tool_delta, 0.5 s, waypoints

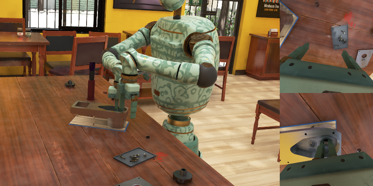R -51 592 1638, 0 100 0, 100 0 -2, 13. L -12 492 1388, 0 100 0, 40 0 -92, 110. Base. Camera 1423, 2 29 96, 100 -8 0

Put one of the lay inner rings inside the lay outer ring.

R504497456500500500500 L537466520500489500460
